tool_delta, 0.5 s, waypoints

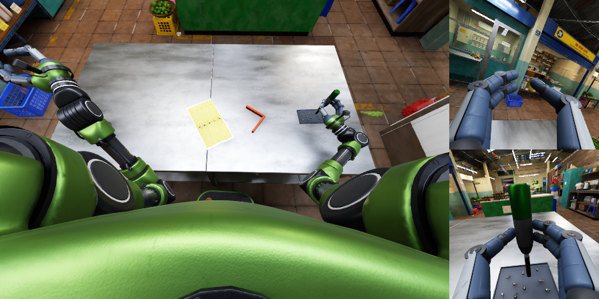R 531 661 516, 0 -1 100, 100 0 0, 23, tips 0 -21 145, 12 19 146, -12 19 146. L -587 310 380, -93 -22 29, 35 -28 90, 19, tips 0 19 145, 12 -18 146, -12 -17 146. Base. Camera 1577, 0 93 36, 100 0 0

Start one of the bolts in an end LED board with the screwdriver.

R479534503495500500485t500520492i500482493m500483493 L500500500500500500501t500500500i500499500m500500500 B500500500
